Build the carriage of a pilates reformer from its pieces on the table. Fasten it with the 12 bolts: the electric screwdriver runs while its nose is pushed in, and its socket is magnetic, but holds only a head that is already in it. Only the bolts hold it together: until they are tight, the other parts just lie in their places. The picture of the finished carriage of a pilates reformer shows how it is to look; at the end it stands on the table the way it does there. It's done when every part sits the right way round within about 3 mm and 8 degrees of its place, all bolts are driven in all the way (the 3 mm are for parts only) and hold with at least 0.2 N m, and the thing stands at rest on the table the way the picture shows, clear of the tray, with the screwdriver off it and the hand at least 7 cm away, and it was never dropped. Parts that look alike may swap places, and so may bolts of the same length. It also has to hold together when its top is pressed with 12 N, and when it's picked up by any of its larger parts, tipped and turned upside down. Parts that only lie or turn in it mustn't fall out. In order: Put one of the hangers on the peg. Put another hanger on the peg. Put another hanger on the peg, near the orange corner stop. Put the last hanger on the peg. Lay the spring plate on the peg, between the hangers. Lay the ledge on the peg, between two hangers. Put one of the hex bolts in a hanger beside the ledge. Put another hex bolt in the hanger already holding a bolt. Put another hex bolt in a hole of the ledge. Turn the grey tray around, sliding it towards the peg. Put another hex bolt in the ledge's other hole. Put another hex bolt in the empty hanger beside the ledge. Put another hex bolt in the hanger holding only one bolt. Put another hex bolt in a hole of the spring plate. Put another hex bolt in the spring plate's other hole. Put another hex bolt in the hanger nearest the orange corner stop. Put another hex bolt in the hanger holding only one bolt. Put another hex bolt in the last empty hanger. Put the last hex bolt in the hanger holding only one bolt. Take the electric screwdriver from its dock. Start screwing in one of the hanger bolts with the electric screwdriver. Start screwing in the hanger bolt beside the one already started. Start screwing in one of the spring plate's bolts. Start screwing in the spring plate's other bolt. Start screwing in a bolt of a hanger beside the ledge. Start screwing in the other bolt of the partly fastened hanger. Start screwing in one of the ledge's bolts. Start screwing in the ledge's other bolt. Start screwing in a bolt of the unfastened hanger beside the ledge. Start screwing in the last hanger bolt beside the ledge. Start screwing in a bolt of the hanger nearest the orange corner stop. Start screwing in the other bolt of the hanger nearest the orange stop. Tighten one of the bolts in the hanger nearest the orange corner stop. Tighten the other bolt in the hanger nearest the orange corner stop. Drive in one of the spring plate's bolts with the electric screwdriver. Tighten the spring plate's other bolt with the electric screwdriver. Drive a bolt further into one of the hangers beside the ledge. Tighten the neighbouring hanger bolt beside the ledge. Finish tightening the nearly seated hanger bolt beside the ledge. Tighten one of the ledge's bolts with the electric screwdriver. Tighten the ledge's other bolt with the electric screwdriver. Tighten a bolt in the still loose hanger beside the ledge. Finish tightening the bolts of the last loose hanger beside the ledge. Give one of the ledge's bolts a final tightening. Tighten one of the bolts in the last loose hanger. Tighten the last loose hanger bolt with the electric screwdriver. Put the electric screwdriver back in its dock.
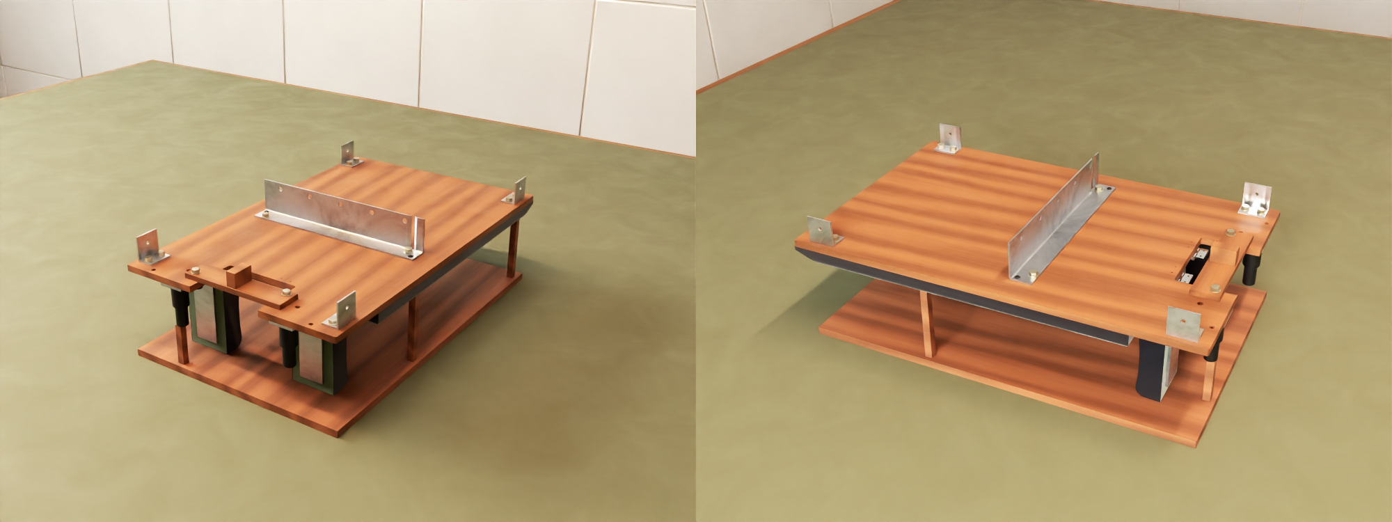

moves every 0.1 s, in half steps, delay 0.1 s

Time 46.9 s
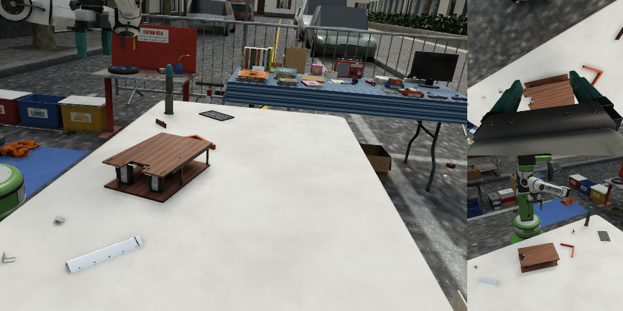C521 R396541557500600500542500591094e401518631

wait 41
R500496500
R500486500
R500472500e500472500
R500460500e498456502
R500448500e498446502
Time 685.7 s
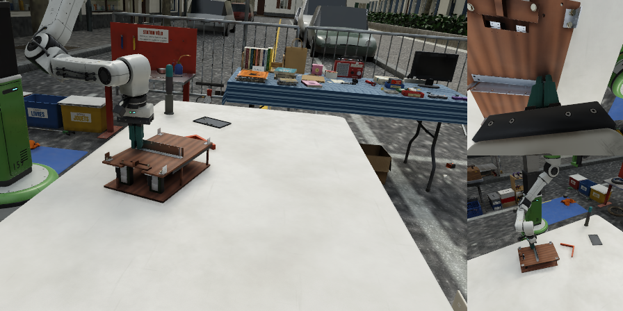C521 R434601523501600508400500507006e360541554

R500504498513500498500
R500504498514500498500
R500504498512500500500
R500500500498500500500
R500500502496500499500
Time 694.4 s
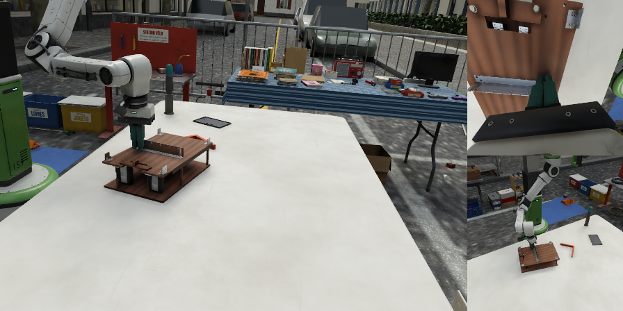C521 R435601522501600508400500507006e360540553

hold
R498500502
hold
R497502504
hold
R499500504
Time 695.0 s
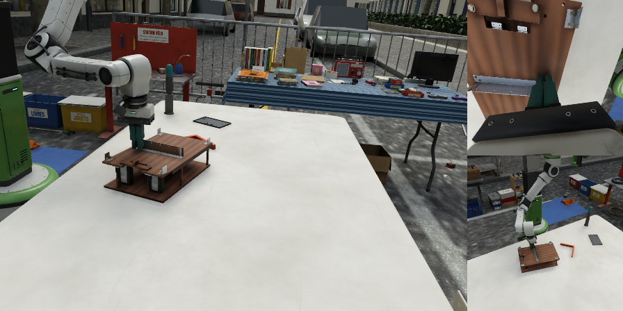C521 R435601522501600508400500508006e360540554

hold
hold
R500500502
hold
hold
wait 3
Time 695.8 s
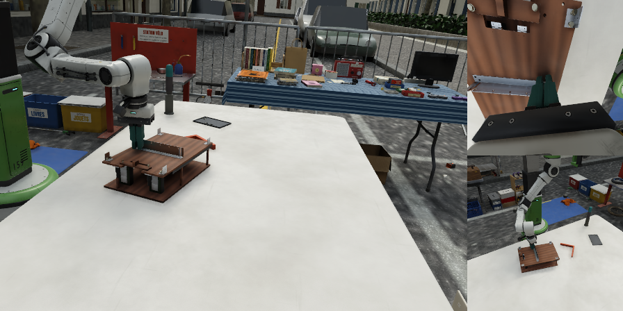C521 R435601522501600508400500508006e360540554

hold
hold
R500500500506500501500
R500502500510500500500
R500502500514500498500
R500502502514500498500
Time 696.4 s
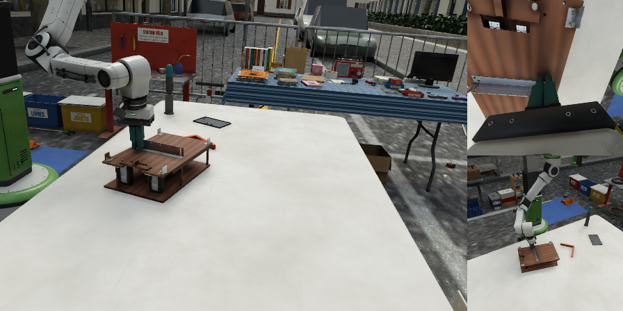C521 R435601522501599513400500508006e361540553

R500502502514500498500
R500502500513500498500
R500498500496500501500
hold
hold
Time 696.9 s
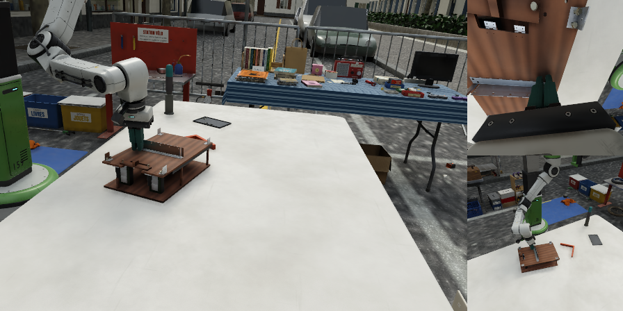C521 R435601522501598518400500508006e363539552

hold
hold
hold
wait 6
R498500502500500500514
R498500502500500500506
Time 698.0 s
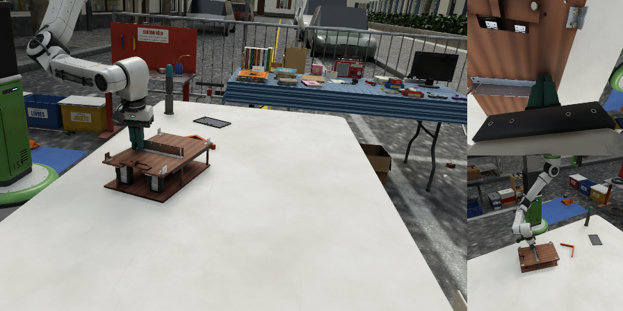C521 R435601522501598518400500508006e362539553

hold
R498500502500500500500
hold
R500496500
R502492500500500500528
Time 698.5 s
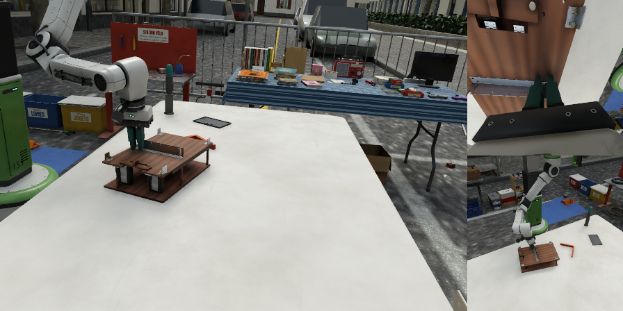C521 R435601522501598518400500508012e362539553

R502486500
R500478500
R499470496
R499464496
R501468496
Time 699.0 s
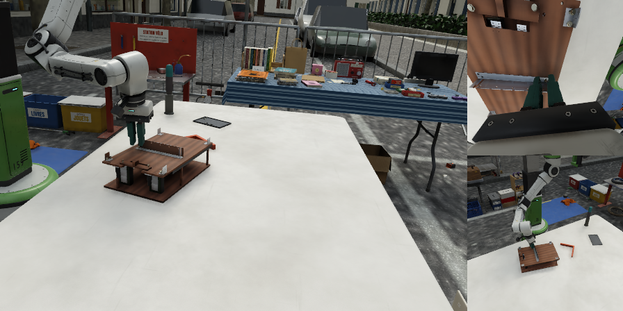C521 R435598522501598518400500508015e361538552

R500476498
R500486500
hold
R500498500
hold
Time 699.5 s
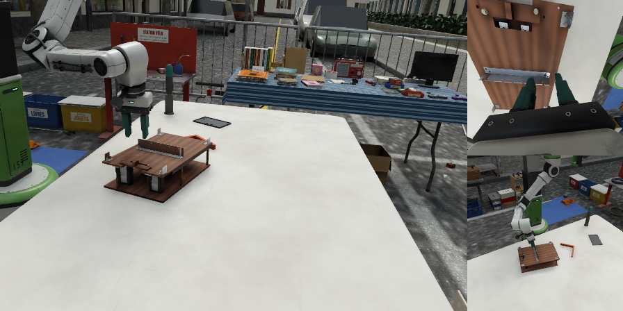C521 R435591522501598518400500508040e361536550

hold
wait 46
R500492500
R500482500500500500520
R502472500500494500500
R504466501498488500500
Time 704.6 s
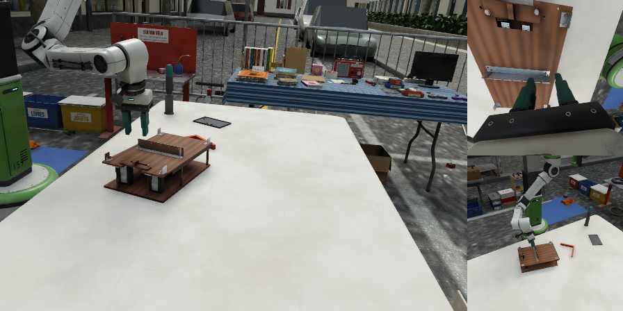C521 R435589522501598518400500507040e361536550

R510472500496476497500
R516484501494462497500
R524498502494450497500
R528506501493442495500
R529512499491438494500
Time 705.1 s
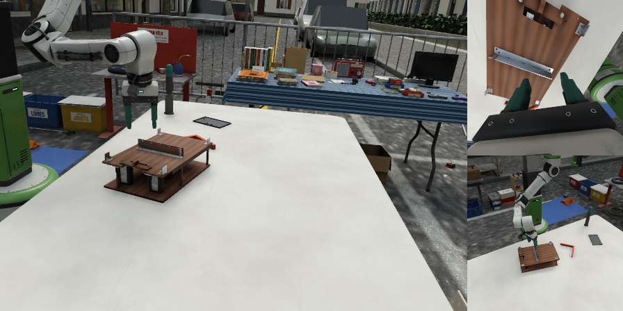C521 R439585522499599513403502474060e363531546

R529512499491438494500
R531512499493438495500e521492496
R531514499493438495500
R531514499491440494500
R527512499491442494500
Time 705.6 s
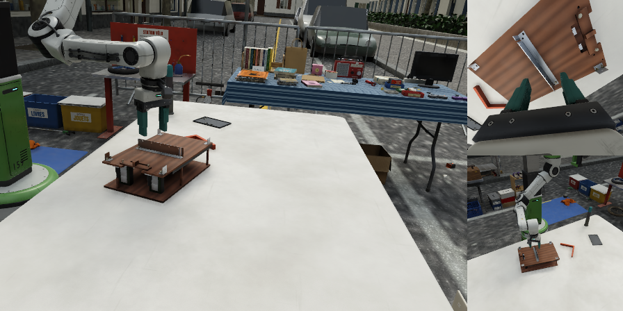C521 R447588522498600506430503429060e369528543

R522508502495454495500
R514506500497468495500
R508502499496482497500
R502500500498492500500
hold
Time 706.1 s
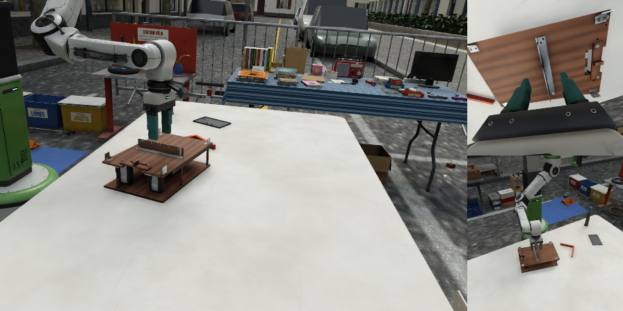C521 R452590521501600499462500408060e371526542

R500500500
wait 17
R500502500500500500460
R500506500500500500460
R500514500500500500460
R500520500
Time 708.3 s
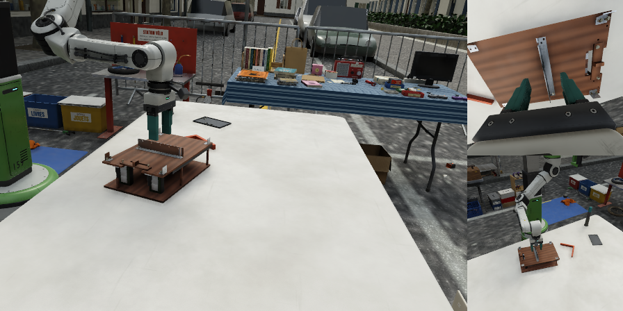C521 R452591521501600500462500407060e372526542

R500524502
R500522502500500500461
R500520500
R500518498
R500514500
